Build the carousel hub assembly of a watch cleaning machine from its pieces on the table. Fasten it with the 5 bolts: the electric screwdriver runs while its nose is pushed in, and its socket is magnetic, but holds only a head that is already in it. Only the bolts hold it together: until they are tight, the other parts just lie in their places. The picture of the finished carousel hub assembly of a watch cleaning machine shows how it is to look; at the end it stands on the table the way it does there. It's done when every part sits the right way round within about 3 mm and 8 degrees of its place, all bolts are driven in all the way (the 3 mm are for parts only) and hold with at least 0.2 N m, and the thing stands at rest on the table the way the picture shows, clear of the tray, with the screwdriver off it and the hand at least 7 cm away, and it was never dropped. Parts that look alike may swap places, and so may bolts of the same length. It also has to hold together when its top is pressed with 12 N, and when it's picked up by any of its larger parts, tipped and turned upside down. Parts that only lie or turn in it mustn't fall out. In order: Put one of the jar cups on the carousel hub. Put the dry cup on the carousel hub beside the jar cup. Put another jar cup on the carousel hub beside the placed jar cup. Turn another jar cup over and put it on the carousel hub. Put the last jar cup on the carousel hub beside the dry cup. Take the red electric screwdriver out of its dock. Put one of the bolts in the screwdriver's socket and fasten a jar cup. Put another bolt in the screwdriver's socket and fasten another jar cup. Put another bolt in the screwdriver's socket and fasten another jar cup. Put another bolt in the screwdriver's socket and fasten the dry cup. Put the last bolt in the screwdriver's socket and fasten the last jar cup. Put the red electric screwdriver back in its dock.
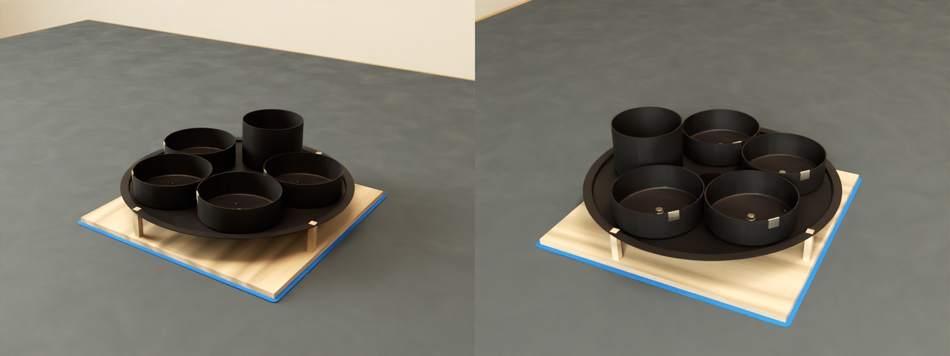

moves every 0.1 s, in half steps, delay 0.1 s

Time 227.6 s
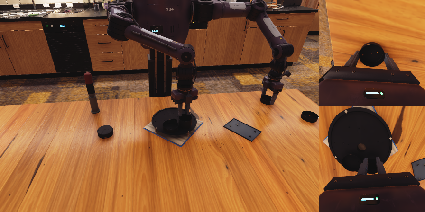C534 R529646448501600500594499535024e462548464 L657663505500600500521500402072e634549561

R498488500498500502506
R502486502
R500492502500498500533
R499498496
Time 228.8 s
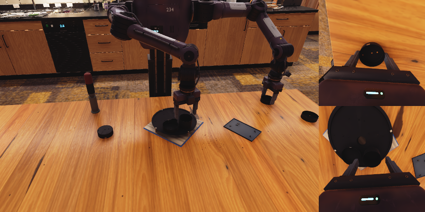C534 R531643442501600501593499536081e465548465 L657663505500600500521500402072e634549561

R496508501
R496514501
R498518502
R498518502
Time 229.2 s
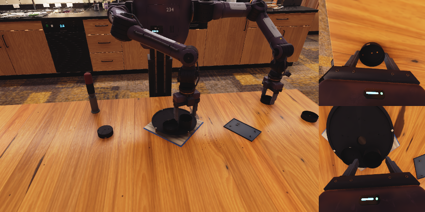C534 R530646442501600501593499536081e465549465 L657663505500600500521500402072e634549561

R498516502500500500460
R498510502500500500460
R498506502500500500460
hold
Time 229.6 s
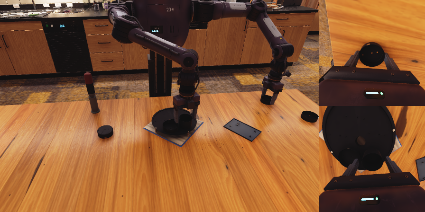C534 R531649442500600501593499536080e466551465 L657663505500600500521500402072e634549561

R496500503500500500460
R496498503500500500490
R496498503500500500490
R496498503498500500490
hold
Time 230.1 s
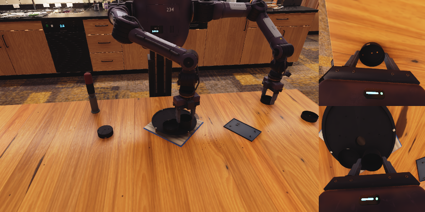C534 R531649442500600501593499536061e466551465 L657663505500600500521500402072e634549561

R496500503500500500500
hold
R496498503
R496496503
R496488503
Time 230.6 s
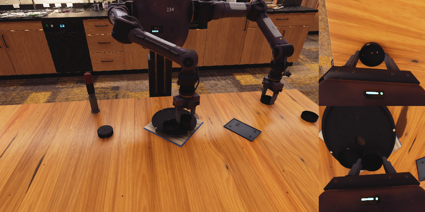C534 R531649442501600500593499536061e465551465 L657663505500600500521500402072e634549561

R498480502e506486501
R498478502 Le501498492
R498480502
R498484500
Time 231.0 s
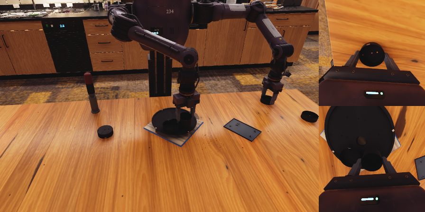C534 R530646442500600500593500536061e465548465 L657662505500600500521500402072e633550562

R496494503
hold
hold
hold
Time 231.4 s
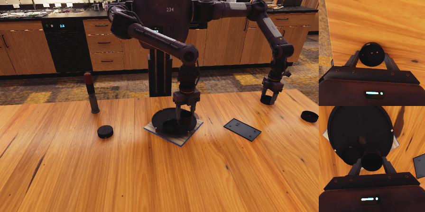C534 R530644442500600500593500536061e465547465 L657663505500600500521500402072e634549561

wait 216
R498502502
R498508502500502500500
R496514503
R498516502500502502500
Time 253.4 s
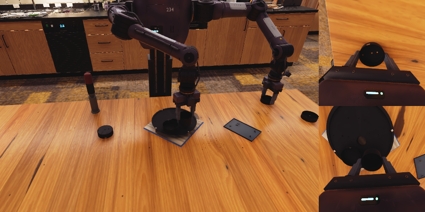C534 R530646442500600501594500535061e466547465 L657663505500600500521500402072e634549561

R498512502
R501508504
R498506502
R496506503
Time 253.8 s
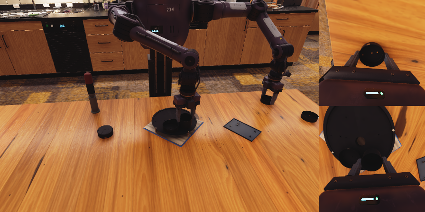C534 R531649442499600501594501534061e467549466 L657663505500600500521500402072e634549561

hold
R496502503
hold
hold
R496502503
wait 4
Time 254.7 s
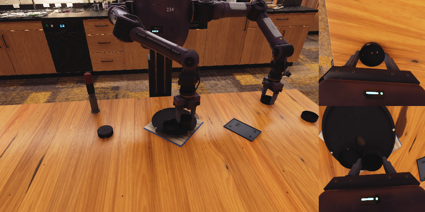C534 R531649442500600501594500534061e467550466 L657663505500600500521500402072e634549561

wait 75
R496500503498500500500
R497500505496500499500
R496500503496500499500
R496500503
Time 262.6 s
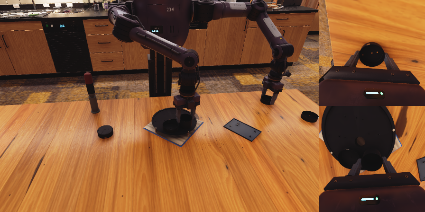C534 R531649442500600499594500534061e466550465 L657663505500600500521500402072e634549561

hold
R496500503498500500514
R496500503498500500510
hold
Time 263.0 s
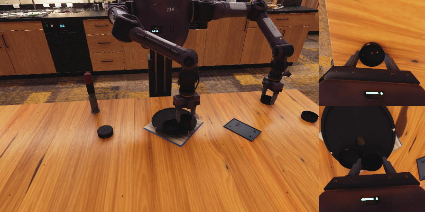C534 R531649442500600498594500534061e466550465 L657663505500600500521500402072e634549561

R496498503
hold
hold
hold
R498490502
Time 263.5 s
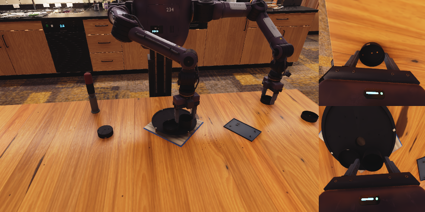C534 R530649442500600498594501534075e466550465 L657663505500600500521500402072e634549561

R498482502500500500506
R498476502
R499474504500500500474
R496482511
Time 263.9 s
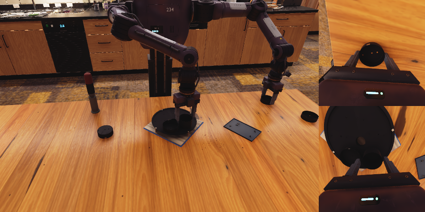C534 R531646442500600498594501534071e465548465 L657663505500600500521500402072e634549561

R494494517502500500460
R493498521504500499460
R494498525504500499460
R495500521502500498471
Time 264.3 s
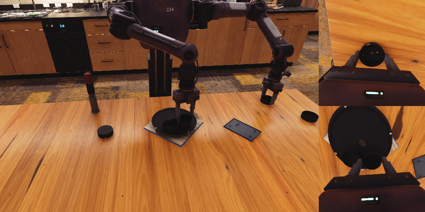C534 R530644445500600499594500534053e463547465 L657663505500600500521500402072e634549561

R496504511
R497506505500500500500
R496506503
R496506503
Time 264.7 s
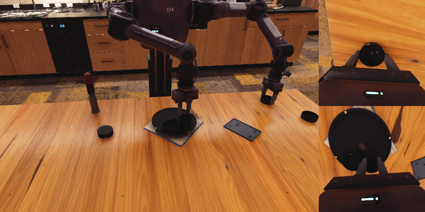C534 R530645448501600500594499534031e462548464 L657663505500600500521500402072e634549561

hold
R494504503
R495508505
R495510505
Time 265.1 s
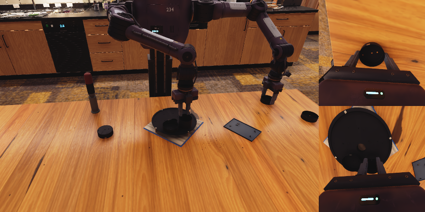C534 R529646448501600500594499534024e462548464 L657663505500600500521500402072e634549561

R495512505
R492512501
R492512499
R492514501
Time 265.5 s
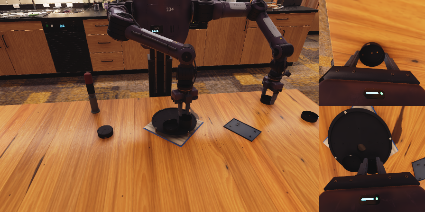C534 R529646448501600500594499534024e461548464 L657663505500600500521500402072e634549561

R494514503
R497514505
R497516507
R495516505
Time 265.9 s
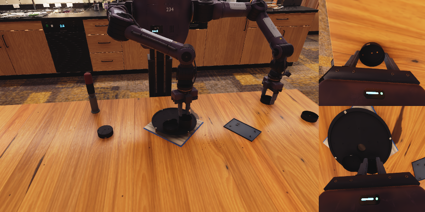C534 R529646448501600500594499534024e462549464 L657663505500600500521500402072e634549560

R494516503
R492518499
R490518498
R492518501
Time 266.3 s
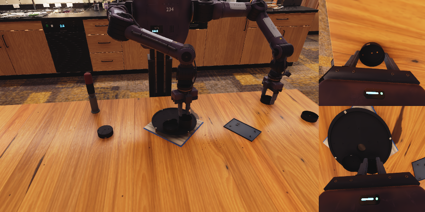C534 R529646448502600500594499534025e462549464 L657663505500600500521500402072e634549560

R493518505
R495520507
hold
hold
R493520505
